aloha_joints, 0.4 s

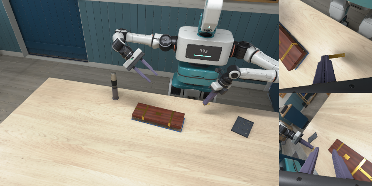R joints 49 94 -34 111 -36 73 -4, 384 -270 294, 19 79 -58, 45 -59 -67, 43. L joints 86 48 -88 135 -91 68 -52, 305 61 104, -1 -38 -92, -66 70 -28, 0. Torso joints 291. Base. Camera 1331 -130 938, -76 -17 -62, -22 97 0
[1.496, 0.841, -1.542, 2.359, -1.594, 1.191, -0.911, 0.00, 0.854, 1.639, -0.597, 1.935, -0.632, 1.274, -0.075, 0.33, 0.291, 0.000, 0.000, 0.000]

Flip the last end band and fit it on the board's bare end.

[1.356, 1.035, -1.437, 2.288, -1.408, 0.925, -1.029, 0.00, 0.765, 1.535, -0.685, 2.051, -0.502, 1.026, 0.004, 0.20, 0.291, 0.000, 0.000, 0.000]
